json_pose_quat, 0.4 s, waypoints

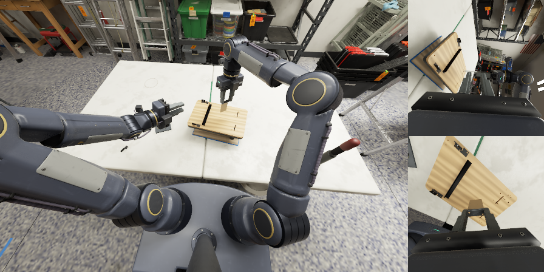R 547 -54 222, -12 1 -99, 55 -83 -7, 38. L 448 149 254, 73 -63 -26, 20 -17 97, 21. Base. Camera 41 7 693, 52 5 -85, 10 -100 0
{"right": {"position": [0.547, -0.054, 0.222], "rotation": [0.022, -0.956, -0.289, 0.054], "gripper": 0.038}, "left": {"position": [0.448, 0.149, 0.254], "rotation": [0.553, 0.722, 0.332, 0.252], "gripper": 0.021}, "base": [0.000, 0.000, 0.000]}

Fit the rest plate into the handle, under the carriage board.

{"right": {"position": [0.560, -0.102, 0.215], "rotation": [0.012, -0.873, -0.487, 0.025], "gripper": 0.000}, "left": {"position": [0.447, 0.149, 0.254]}}
